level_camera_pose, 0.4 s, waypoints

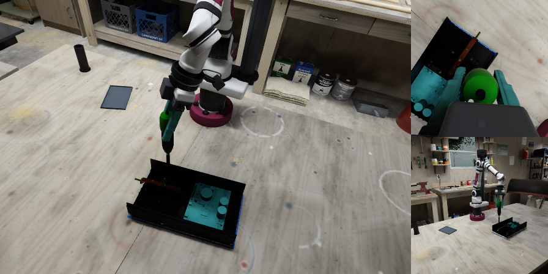R -61 446 448, -30 95 -8, -26 0 97, 37. Camera 1432, 6 72 69, 100 -8 0
R485611362470595492474500597037

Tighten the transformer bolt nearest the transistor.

R486617362470595492474500597020
